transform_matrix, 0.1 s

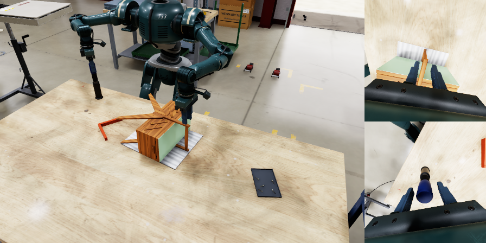R 355 -281 206, -1 0 -100, 67 74 0, 60. L 554 407 195, 0 4 -100, 100 -10 0, 30. Base. Camera 1363 753 860, -72 -33 -61, -42 91 1
right matrix: -0.745 0.667 -0.007 0.355 0.667 0.745 0.005 -0.281 0.008 -0.001 -1.000 0.206; gripper: 0.060
left matrix: 0.096 0.995 0.001 0.554 0.994 -0.096 0.044 0.407 0.044 -0.004 -0.999 0.195; gripper: 0.030
base: 0.000 0.000 0.000

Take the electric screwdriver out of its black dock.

right matrix: -0.744 0.668 -0.004 0.356 0.668 0.744 0.006 -0.281 0.007 0.001 -1.000 0.189
left matrix: 0.095 0.996 0.000 0.554 0.995 -0.095 0.043 0.407 0.043 -0.004 -0.999 0.195
